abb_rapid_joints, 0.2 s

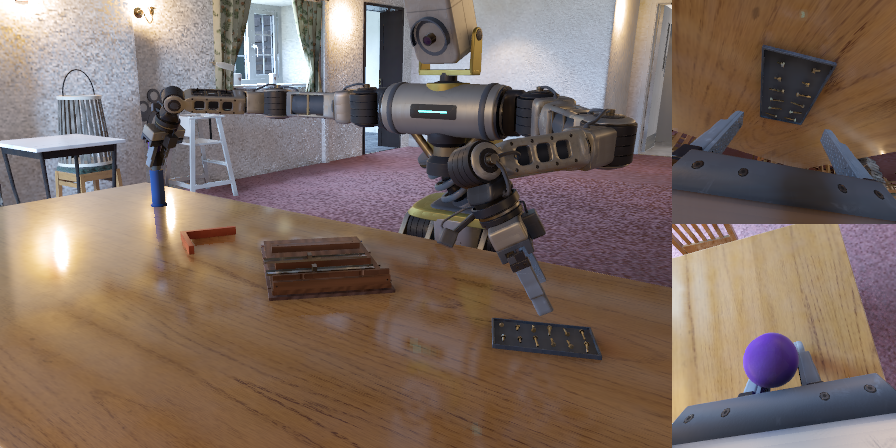R joints 86 89 -82 55 63 -76 58, 301 -805 893, 0 -50 -86, -100 0 0, 29. L joints 84 44 -88 70 67 -109 136, 504 395 839, -19 45 -87, -92 -38 1, 108. Torso joints 306. Base. Camera 1312 636 1151, -77 -59 -26, -61 79 0
T_ROB_R: MoveAbsJ [85.6,89.2,-82.0,54.5,62.8,-76.0,57.6], vmax, fine, tool0;
T_ROB_R: g_MoveTo 29.3;
T_ROB_L: MoveAbsJ [84.1,43.6,-87.7,70.4,66.9,-109.5,136.3], vmax, fine, tool0;
T_ROB_L: g_MoveTo 107.8;
Set_torso [305.8];
Set_base [0.0,0.0,0.0];

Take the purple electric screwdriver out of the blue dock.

T_ROB_R: MoveAbsJ [87.8,88.7,-79.4,54.1,60.5,-79.3,55.9], vmax, fine, tool0;
T_ROB_R: g_MoveTo 0.0;
T_ROB_L: MoveAbsJ [84.0,45.1,-86.9,71.0,68.2,-107.3,127.9], vmax, fine, tool0;
